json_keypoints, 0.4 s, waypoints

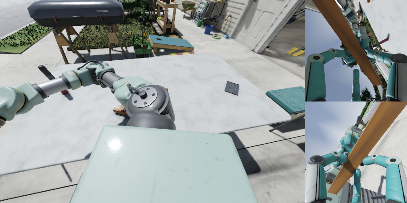R 473 0 1111, -1 100 0, 0 0 -100, 36, tips 0 -30 133, 19 15 131, -20 15 131. L 471 11 1130, 1 -100 -4, -1 4 -100, 61, tips 0 39 141, 33 -19 140, -33 -19 140. Base. Head -85 50. Camera 33 -76 1350, 5 -63 -77, -100 -9 0
{"right": {"points": [473.9, -119.9, 1110.8, 473.0, 0.2, 1138.7, 472.9, 0.1, 1082.4], "thumb": [0.0, -29.7, 133.2], "index": [19.1, 14.8, 131.3], "middle": [-19.7, 14.6, 131.3]}, "left": {"points": [469.4, 131.1, 1134.6, 470.5, 12.9, 1089.3, 471.0, 9.5, 1170.0], "thumb": [0.0, 38.5, 140.9], "index": [33.2, -18.9, 140.5], "middle": [-33.5, -19.0, 140.1]}, "base": [0.0, 0.0, 0.000], "head": [-1.485, 0.881]}

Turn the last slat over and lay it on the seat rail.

{"right": {"points": [473.4, -119.9, 1111.3, 472.5, 0.2, 1131.5, 472.4, 0.1, 1090.2], "thumb": [0.0, -21.9, 130.1], "index": [17.0, 9.1, 129.1], "middle": [-16.3, 9.4, 128.9]}, "left": {"points": [469.7, 111.9, 1133.8, 471.2, -6.3, 1088.8, 471.7, -9.6, 1168.9], "thumb": [0.0, 38.4, 140.0], "index": [33.1, -18.9, 140.6], "middle": [-32.7, -18.9, 139.6]}, "base": [-0.2, 0.0, 0.000]}
